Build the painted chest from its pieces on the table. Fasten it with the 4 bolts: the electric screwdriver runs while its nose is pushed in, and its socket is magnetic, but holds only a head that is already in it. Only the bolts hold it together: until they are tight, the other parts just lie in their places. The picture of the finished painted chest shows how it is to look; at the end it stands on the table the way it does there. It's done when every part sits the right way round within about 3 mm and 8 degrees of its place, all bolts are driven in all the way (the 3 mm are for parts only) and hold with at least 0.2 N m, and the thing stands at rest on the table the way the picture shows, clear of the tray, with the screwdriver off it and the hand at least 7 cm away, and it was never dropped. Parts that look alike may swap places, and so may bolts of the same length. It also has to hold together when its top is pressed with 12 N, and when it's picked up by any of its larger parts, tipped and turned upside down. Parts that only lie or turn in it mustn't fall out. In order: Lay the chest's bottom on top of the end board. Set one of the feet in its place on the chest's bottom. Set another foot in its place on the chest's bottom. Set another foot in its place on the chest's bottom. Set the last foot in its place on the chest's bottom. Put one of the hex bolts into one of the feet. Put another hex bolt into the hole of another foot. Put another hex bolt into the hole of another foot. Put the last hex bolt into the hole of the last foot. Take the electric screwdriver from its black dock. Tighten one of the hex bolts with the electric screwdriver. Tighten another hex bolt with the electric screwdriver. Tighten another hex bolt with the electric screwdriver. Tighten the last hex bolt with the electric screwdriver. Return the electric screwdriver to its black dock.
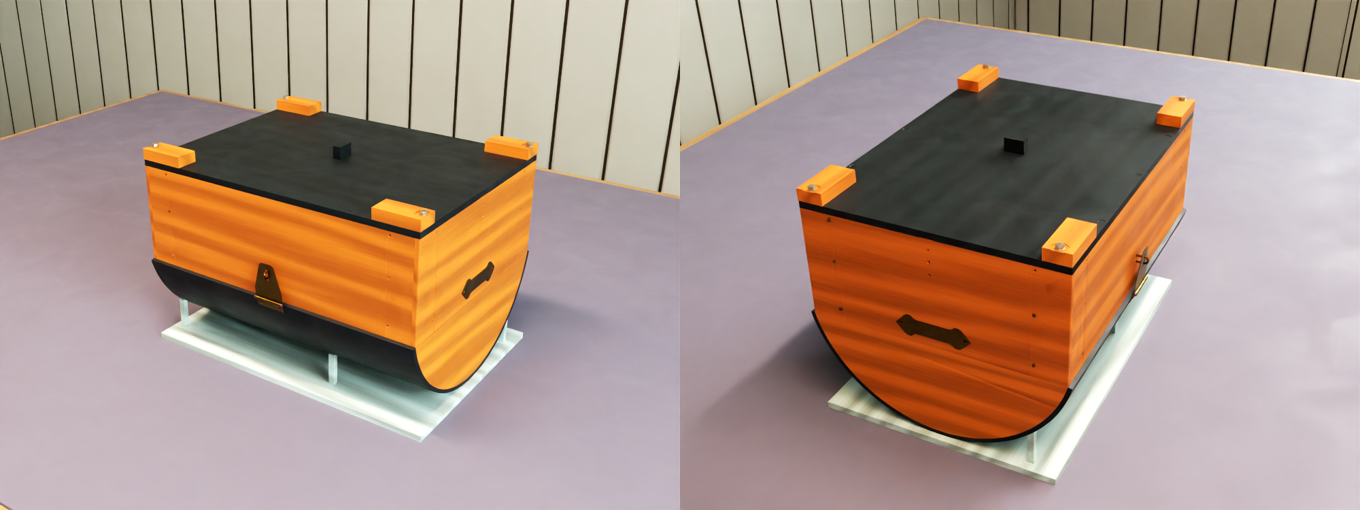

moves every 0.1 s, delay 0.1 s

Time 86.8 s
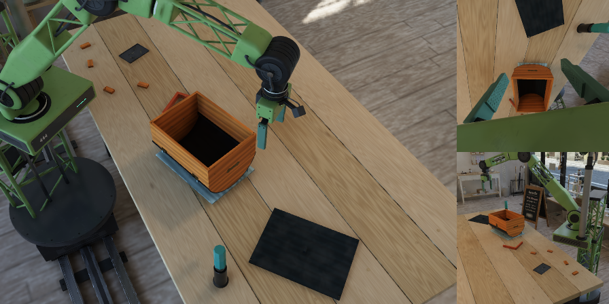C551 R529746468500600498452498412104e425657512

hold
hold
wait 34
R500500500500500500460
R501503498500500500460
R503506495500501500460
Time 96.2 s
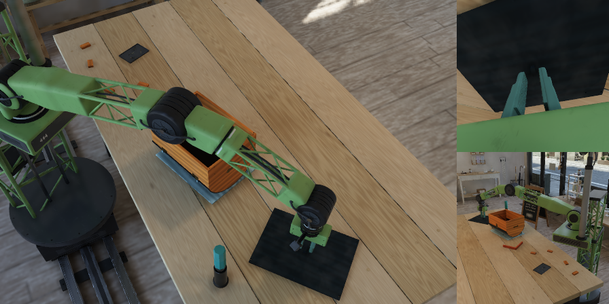C551 R560840428499600499409500542024e463740480

R500507500
R500507500
R500508500
R499505500
R499502500501500500476
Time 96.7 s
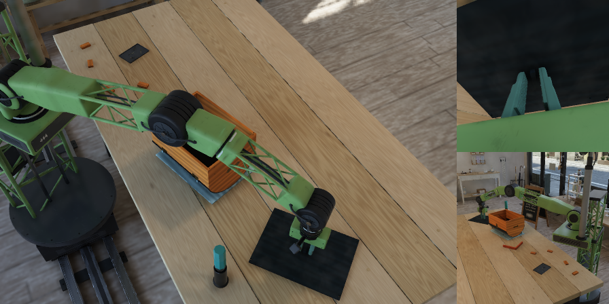C551 R560844428499600499409500542024e463743479

hold
R500502500500500500500
hold
hold
R500501500
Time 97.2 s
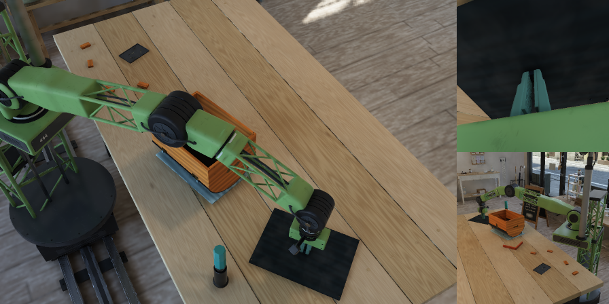C551 R559844428499600500409500542007e463743479

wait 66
R500500500
R500495500
R500488501
R500476502
R498466504500501500500
R494456507500502500500
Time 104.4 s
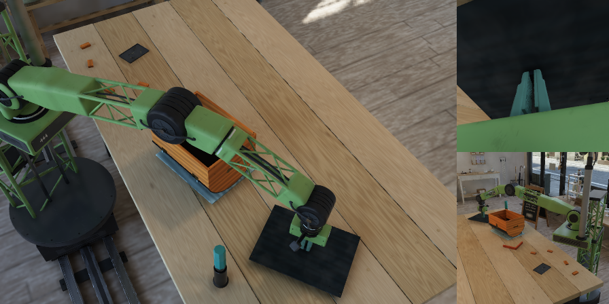C551 R559838429499600500409500542007e463740480

R490451510500502500500
R487450514500503500500
R483453518500504500500
R479456521500504501500
R475458522500504501500
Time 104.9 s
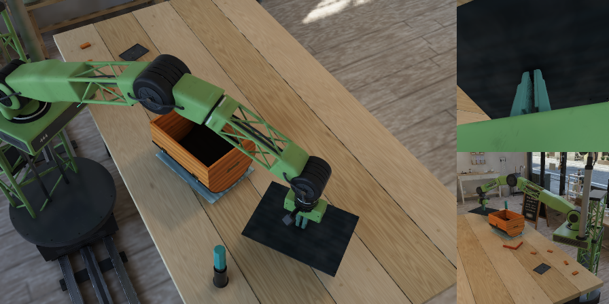C551 R553814436500600499412500547007e456715485

R473463526500504500500
R470467530501504500500
R469472533501504501500
R469477533500504501500
R469478536500504501500
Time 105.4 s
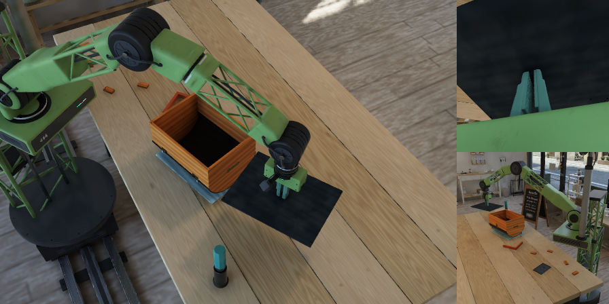C551 R537797451500600499416500554007e444687495

R468478538500504501500
R466480537500504500500
R465483536501504500500
R464487536501504501500
R465490536500504501500
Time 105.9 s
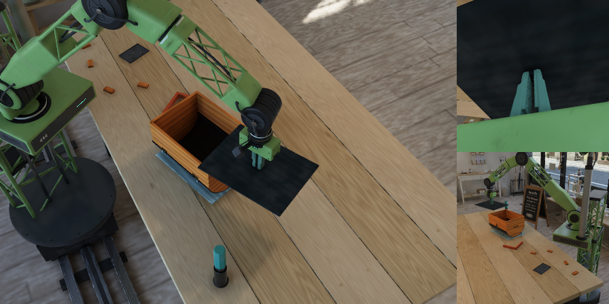C551 R520787471500600499420500560007e430664508

R466491538500504501500
R467492540501504501500
R467494539501504501500
R465496539500503500500
R465499540500503500500
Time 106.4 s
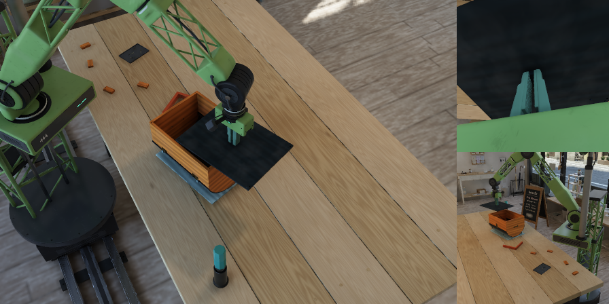C551 R501783491499600499424500565007e418649520

R465503540500504501500
R465505539501504501500
R466507537501503500500
R469510532500502500500
R476514525500502501500
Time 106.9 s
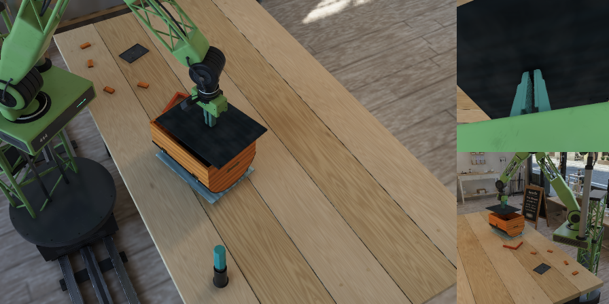C551 R483786512500600500429500570007e407639532

R484517517
R492517509
R498513504
R500509501
hold
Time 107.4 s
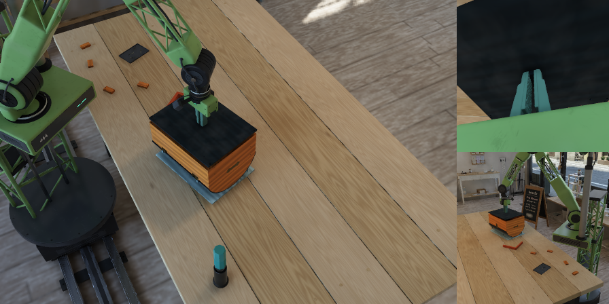C551 R477794518499600500429499571007e408639535

hold
hold
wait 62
R500500500
R499502500
R499505500
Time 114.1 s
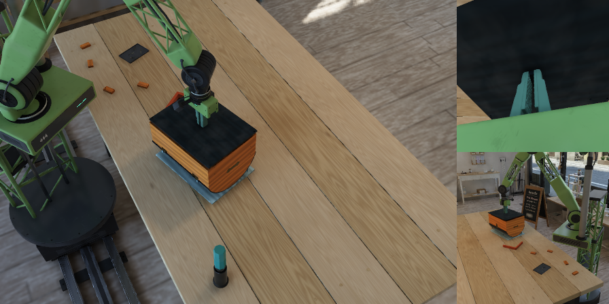C551 R477795518499600500429499571007e409639535

R499505500
R499504499
R499503499
R500503499
hold
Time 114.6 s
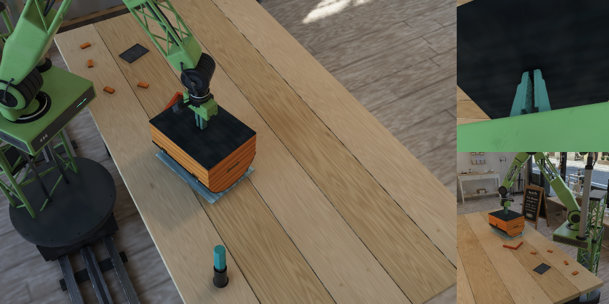C551 R476797518499600500430499571007e410640534

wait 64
R501501500
R501501500500500500515
R501501500500500500513
hold
hold
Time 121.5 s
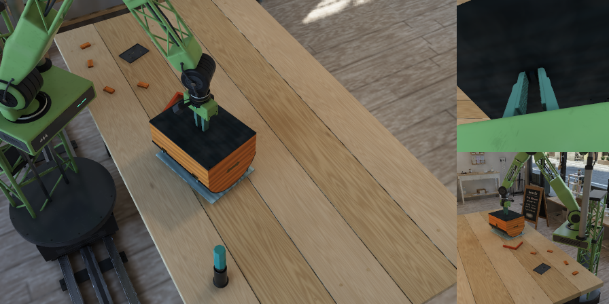C551 R477797518499600500429499571020e410641534

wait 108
R500497500
R499493500
R499486498499499501500
R500478494497498502500
R500476485495497504536
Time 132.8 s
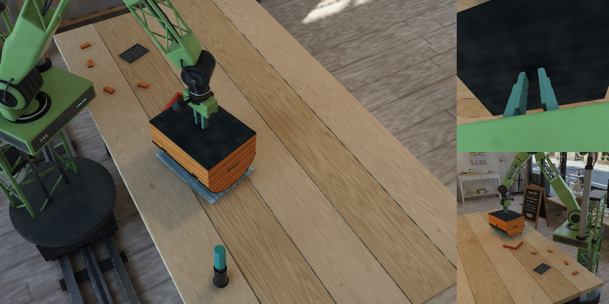C551 R477793517498600499429500570020e408639534

R499480472492495507500
R500489464490494509500
R501495464491494509500
R501500469492494507500
R501503475493495505500
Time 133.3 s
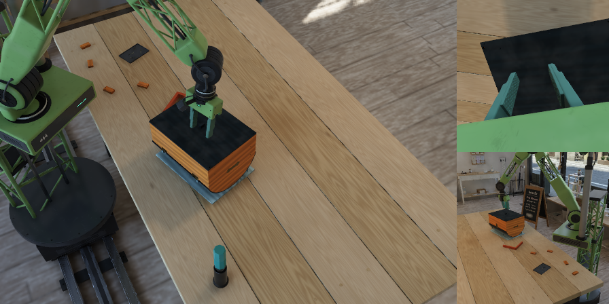C551 R477785502486598484423500563056e408639533

R501503482495497504500
R501503488
R500503493
hold
hold
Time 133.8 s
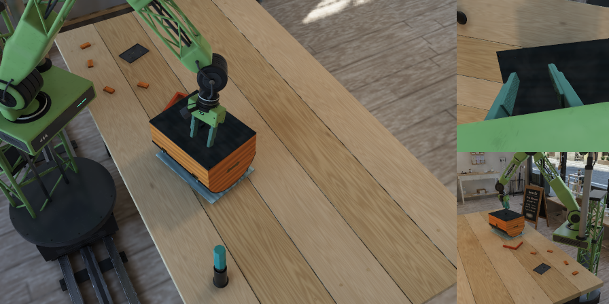C551 R477787494483596478420500560056e411642530

hold
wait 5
B497502500
B493505499
B488508498
B482511497
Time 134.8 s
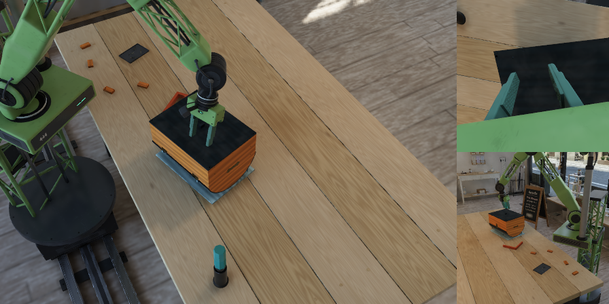C551 R476787496483596478420500560056e411642531

B477514497
B472517496
B468520496
B463523495
B459525494
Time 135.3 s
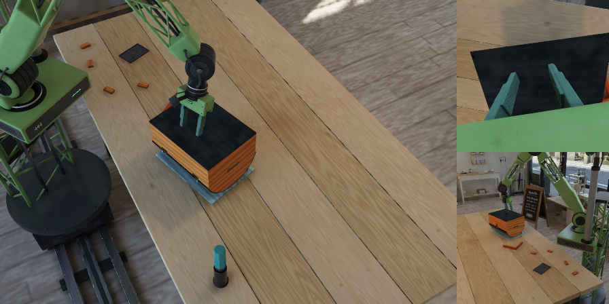C551 R467787508483596478421500562056e403642543

B455528494
B451530493
B447531493
B444532492
B442534492
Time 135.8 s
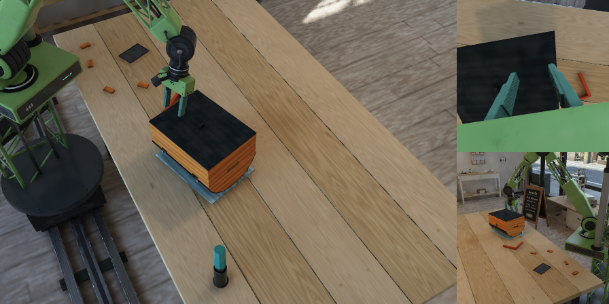C551 R450787530482596479423500564056e388642566

B440535492
B437535492
B436536492
B435537491
B434536491
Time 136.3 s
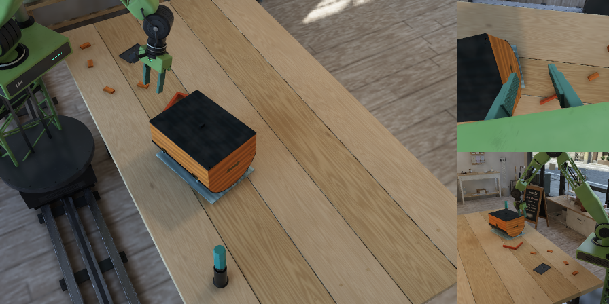C551 R430787558481596479425500566056e369642595

B433535491
B434534491
B435534491
B436533492
B437531492
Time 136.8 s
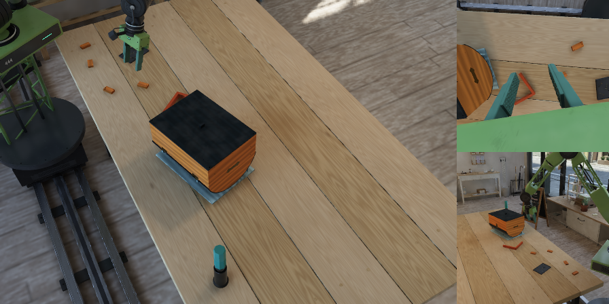C551 R408787588481596480427500568056e348642627

B439530492
B442528492
B445526493
B448525494
B452523494
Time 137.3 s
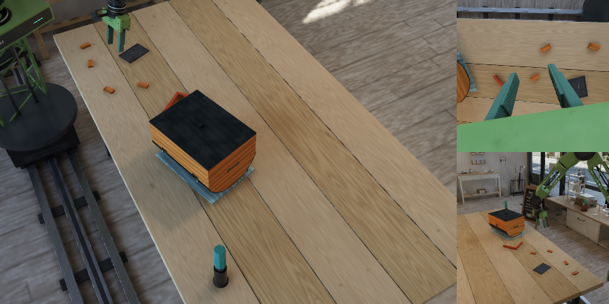C551 R389787613480596480429500570056e330642655

B456520494
R500500499 B460517494
B465515496
B470514497
B476511497
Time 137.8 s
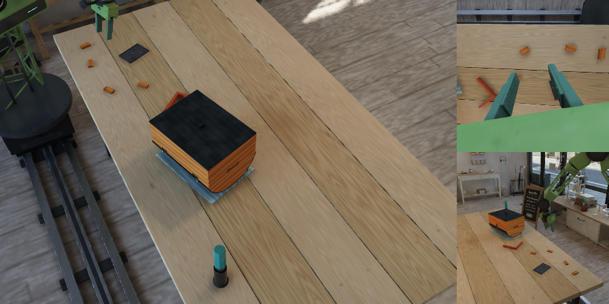C551 R375787631480596481430500572056e317642675

B481508497
B486506498
B492504499
hold
hold
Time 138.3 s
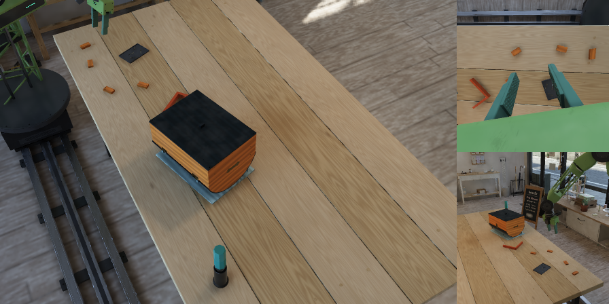C551 R371787638480596481431500572056e311642683

hold
hold
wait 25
R500502499
R501506496
R501513490498499502500
